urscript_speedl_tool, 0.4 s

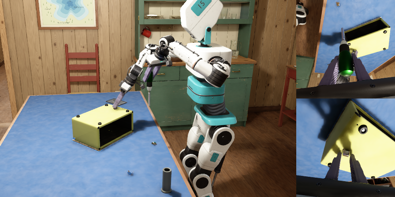R -196 658 1766, -50 86 -1, -16 -11 -98, 25. L 7 439 1607, -34 84 43, -77 1 -63, 38. Base. Camera 829, 0 33 95, 100 -1 0

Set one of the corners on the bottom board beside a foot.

speedl(in_tool([0.002, 0.001, 0.000, 0.00, 0.00, 0.00]), a=5) # right
rq_move(216) # right
speedl(in_tool([0.000, 0.000, 0.000, 0.00, 0.00, 0.00]), a=5) # left
rq_move(254) # left
set_base([0.000, 0.000, 0.000])
